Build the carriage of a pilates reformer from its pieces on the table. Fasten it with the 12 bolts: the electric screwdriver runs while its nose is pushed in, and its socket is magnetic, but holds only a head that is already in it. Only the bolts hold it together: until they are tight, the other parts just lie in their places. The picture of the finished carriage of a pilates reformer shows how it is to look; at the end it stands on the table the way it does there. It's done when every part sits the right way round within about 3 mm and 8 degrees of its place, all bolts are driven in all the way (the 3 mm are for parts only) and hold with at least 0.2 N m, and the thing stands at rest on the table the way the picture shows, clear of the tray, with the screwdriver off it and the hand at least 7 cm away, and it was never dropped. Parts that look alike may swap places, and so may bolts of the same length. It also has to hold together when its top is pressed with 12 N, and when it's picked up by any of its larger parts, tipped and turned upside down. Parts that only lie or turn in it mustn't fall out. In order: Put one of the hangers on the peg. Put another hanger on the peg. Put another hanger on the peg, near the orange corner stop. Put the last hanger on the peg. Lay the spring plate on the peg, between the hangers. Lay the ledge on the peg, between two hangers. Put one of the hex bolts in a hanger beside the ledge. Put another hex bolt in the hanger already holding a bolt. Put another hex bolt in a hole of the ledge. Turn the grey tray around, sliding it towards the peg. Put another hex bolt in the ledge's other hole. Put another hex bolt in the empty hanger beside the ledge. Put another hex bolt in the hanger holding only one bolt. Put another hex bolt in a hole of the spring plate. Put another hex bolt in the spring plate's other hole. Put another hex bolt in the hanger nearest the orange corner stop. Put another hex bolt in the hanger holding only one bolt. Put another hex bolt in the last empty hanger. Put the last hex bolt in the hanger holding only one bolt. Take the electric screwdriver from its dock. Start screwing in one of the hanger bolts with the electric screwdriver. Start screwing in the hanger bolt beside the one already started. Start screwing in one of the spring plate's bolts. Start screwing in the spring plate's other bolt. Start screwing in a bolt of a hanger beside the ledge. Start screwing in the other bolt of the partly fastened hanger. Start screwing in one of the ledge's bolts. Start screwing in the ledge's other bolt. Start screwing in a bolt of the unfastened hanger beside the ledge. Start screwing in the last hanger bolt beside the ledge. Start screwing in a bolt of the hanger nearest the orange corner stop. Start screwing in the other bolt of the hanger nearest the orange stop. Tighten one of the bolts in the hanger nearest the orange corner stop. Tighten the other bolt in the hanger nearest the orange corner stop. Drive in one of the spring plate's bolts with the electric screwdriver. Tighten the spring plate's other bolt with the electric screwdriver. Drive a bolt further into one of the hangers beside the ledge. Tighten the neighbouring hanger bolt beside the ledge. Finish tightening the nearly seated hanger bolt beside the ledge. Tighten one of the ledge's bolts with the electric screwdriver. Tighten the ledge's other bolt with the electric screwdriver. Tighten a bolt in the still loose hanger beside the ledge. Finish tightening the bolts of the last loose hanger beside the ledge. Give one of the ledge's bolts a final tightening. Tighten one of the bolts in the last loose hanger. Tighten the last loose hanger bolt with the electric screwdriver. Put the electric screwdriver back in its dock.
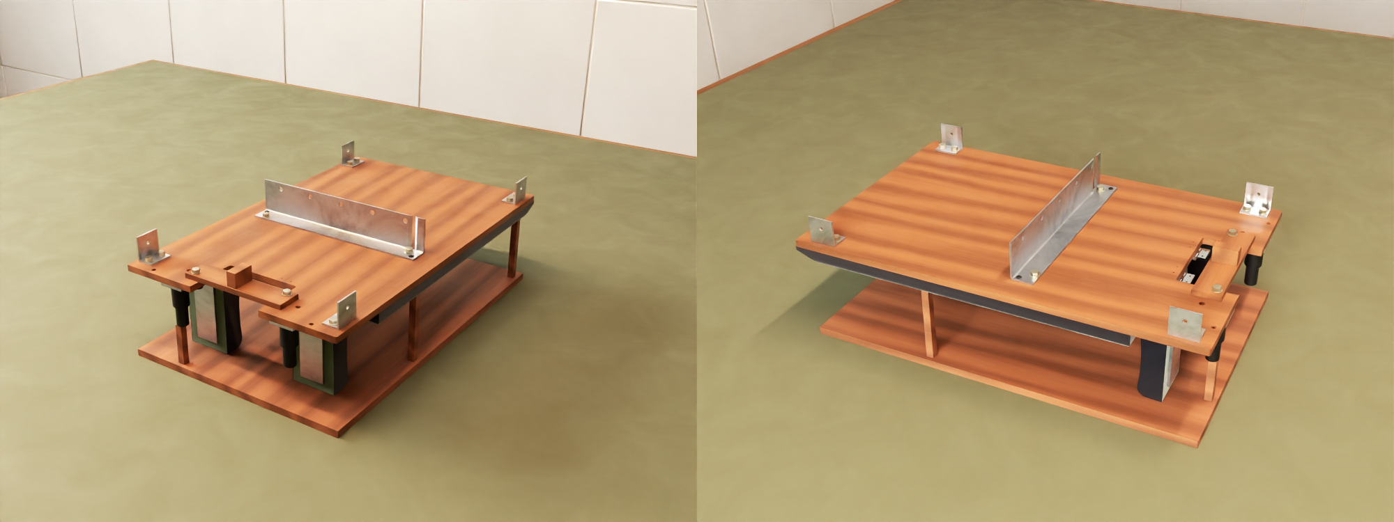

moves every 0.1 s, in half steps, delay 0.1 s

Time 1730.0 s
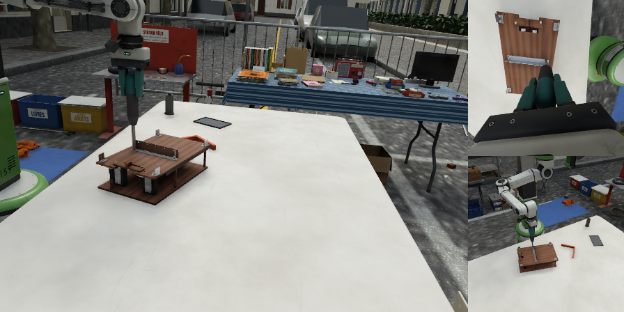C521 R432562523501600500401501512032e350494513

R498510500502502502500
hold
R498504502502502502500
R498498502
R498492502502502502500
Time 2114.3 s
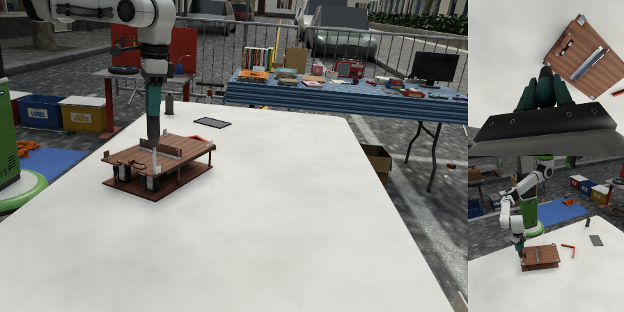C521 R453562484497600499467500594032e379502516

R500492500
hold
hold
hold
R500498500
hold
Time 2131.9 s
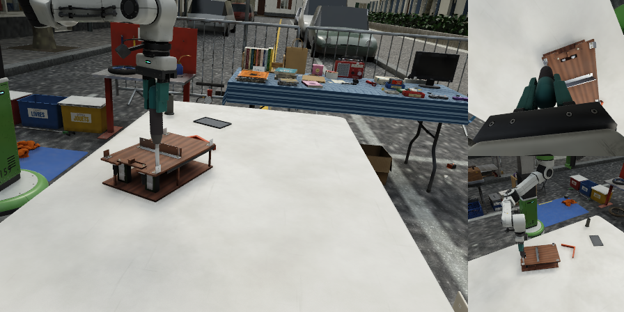C521 R455561487499600497420501560032e378505516

R498496502502578500500
R500496502502542500500
R500496502500512500500
hold
R500496500
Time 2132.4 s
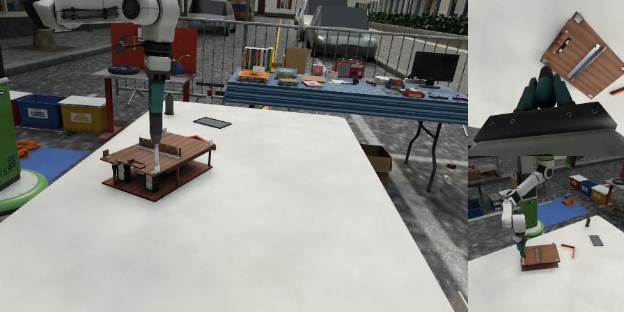C521 R455561487496600498467500594032e379506517

hold
hold
hold
R500498500
R500502500
R500506502
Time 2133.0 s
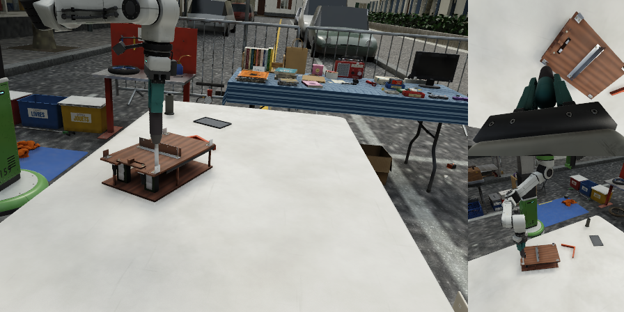C521 R455561487496600498467500594032e380506517

R500510502
hold
R500506500
R500498500
R500492500
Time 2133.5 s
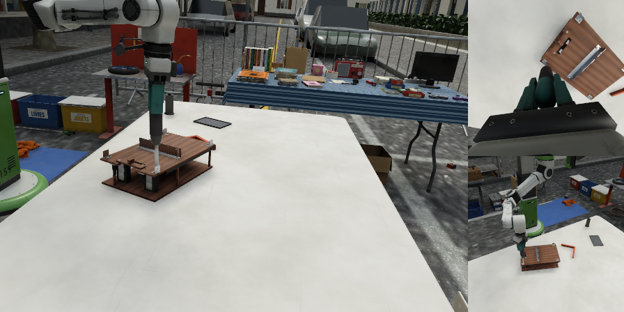C521 R455562487496600498466500594032e380506517

hold
R500494500
hold
hold
hold
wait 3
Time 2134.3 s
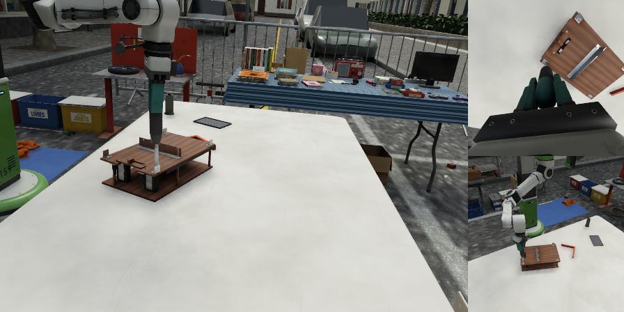C521 R455561487496600499466500594032e380506517

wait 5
R500494500
R500490500
R500486500
R500484500
R500488500
hold
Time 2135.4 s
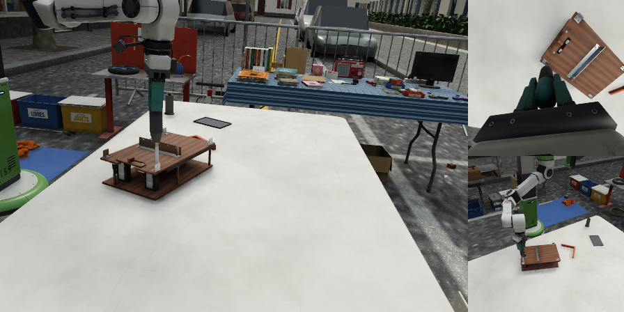C521 R455560487496600499466500594032e380506517

hold
hold
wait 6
R500496500
R500498500
R500500498
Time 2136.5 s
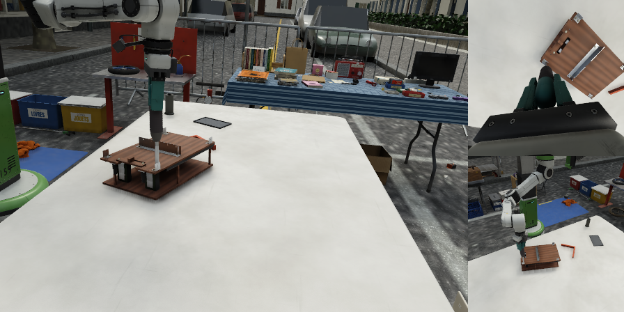C521 R455560487496600499466499594032e380505517

R498504498
R498504500
R500504502
hold
hold
